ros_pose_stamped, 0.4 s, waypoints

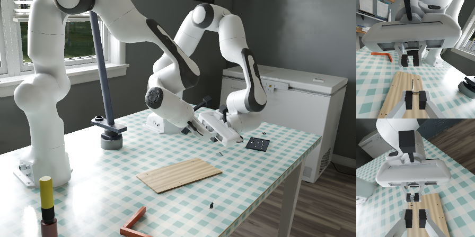R 442 26 203, 11 84 -53, 89 -32 -33, 10. L 438 76 164, -34 -94 -4, -91 32 27, 10. Camera 1085 -1031 635, -55 78 -31, 81 59 5
right_pose: {position: {x: 0.4424, y: 0.0263, z: 0.2032}, orientation: {x: -0.758, y: -0.435, z: -0.292, w: 0.388}}
right_gripper: {position: 0.0097}
left_pose: {position: {x: 0.4384, y: 0.0763, z: 0.1640}, orientation: {x: 0.492, y: -0.528, z: 0.315, w: 0.617}}
left_gripper: {position: 0.0097}

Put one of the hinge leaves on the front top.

right_gripper: {position: 0.0099}
left_pose: {position: {x: 0.4356, y: 0.0611, z: 0.1665}, orientation: {x: 0.500, y: -0.502, z: 0.300, w: 0.639}}
left_gripper: {position: 0.0069}
